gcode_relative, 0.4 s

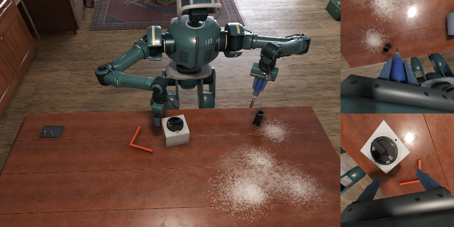R 409 -199 182, 0 -1 -100, 94 -35 0, 100. L 353 278 296, 0 0 -100, -44 -90 0, 29. Base. Camera 1183 -190 1121, -64 3 -77, 6 100 -1

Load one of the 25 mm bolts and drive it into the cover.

T2 G91 G1 X0.0 Y0.0 Z0.0 A0.0 B0.0 C0.0 S0.5
M100 (base) 0.8 -51.2 0.0
